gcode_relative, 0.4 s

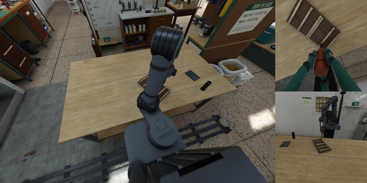R 403 -170 187, 0 -1 -100, 31 -95 1, 33. Base. Camera 8 148 782, 54 -16 -83, -29 -96 0

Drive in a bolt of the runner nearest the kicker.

G91 G1 X0.0 Y0.0 Z0.0 A0.0 B0.0 C0.0 S0.0
